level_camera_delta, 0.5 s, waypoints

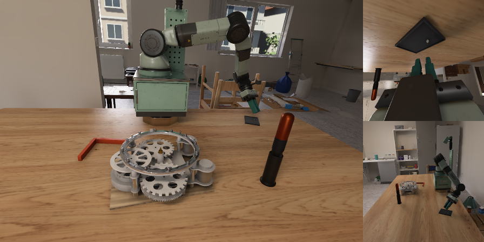R 440 333 973, 36 74 -57, 78 9 62, 14. Camera 1158, 2 40 92, 100 -6 0

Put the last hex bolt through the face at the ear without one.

R504535517506514491500
